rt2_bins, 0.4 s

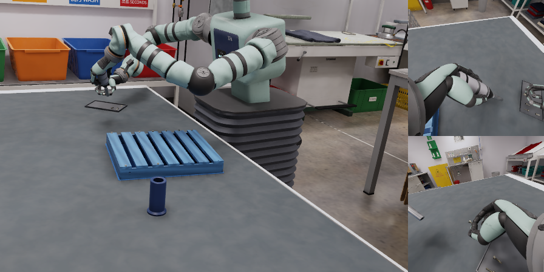R 541 -200 70, 33 74 -58, 91 -42 -4, 0, tips 15 34 90, 16 44 91, 6 37 57. L 596 -25 184, -32 -63 -71, -89 -6 45, 26, tips 12 -19 104, 21 -57 105, 6 -58 105. Base. Camera 1023 1485 567, -46 -82 -35, -88 46 9

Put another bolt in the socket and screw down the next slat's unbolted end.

0 130 130 129 134 126 128 255 128 128 128 128 128 128 128 128 128 130 85 121 126 155 153 220 128 128 128 127 129 128 128 128 128 128 128 128
